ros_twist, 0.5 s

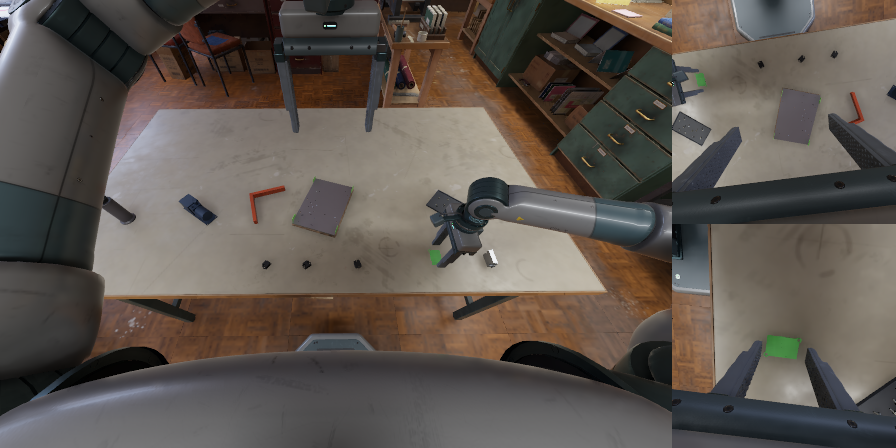R 425 -322 31, 0 0 -100, 100 -5 0, 64. L 522 1 401, 0 0 -100, 0 100 0, 128. Base. Head -1 56. Camera 126 -3 654, 55 0 -84, -1 -100 0

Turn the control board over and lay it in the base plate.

right_twist: {linear: {x: -0.003, y: 0.001, z: -0.009}, angular: {x: 0.00, y: 0.00, z: 0.00}}
right_gripper: {position: 0.064}
left_twist: {linear: {x: 0.000, y: 0.000, z: 0.000}, angular: {x: 0.00, y: 0.00, z: 0.00}}
left_gripper: {position: 0.128}
cmd_vel: {linear: {x: 0.000, y: 0.000}, angular: {z: 0.000}}
head: {pan: 0.00, tilt: 0.00}
